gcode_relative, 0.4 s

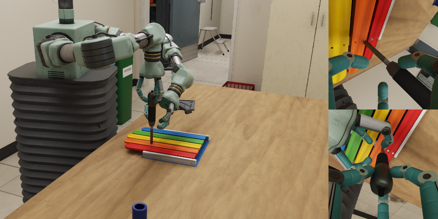R 426 -227 975, 0 0 -100, -23 -97 0, 28, tips 0 -25 144, 18 10 143, -18 10 143. L 438 -201 870, -37 -72 -59, 63 -66 40, 50, tips 0 33 134, 28 -16 134, -28 -17 134. Base. Camera 621 -1565 1421, -10 94 -34, 99 12 2

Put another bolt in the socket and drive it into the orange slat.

T1 G91 G1 X0.5 Y0.1 Z-6.6 A-0.2 B-0.2 C0.0 S13.3
T2 G91 G1 X-8.1 Y-13.6 Z13.6 A0.0 B0.0 C0.0 S50.1
